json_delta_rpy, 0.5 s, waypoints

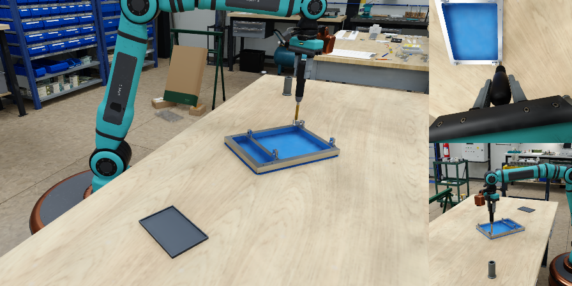R 736 251 221, -1 -1 -100, -83 56 1, 35. Base. Camera 826 -944 518, -30 85 -44, 94 33 0

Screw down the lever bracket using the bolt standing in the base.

{"arm": {"position": {"x": -1.7, "y": 0.2, "z": -4.4}, "rotation": {"roll": 0.1, "pitch": -0.4, "yaw": -0.1}, "grip": 0.00}, "base": {"forward": 0.0, "left": 0.2, "turn_left": 0.0}}
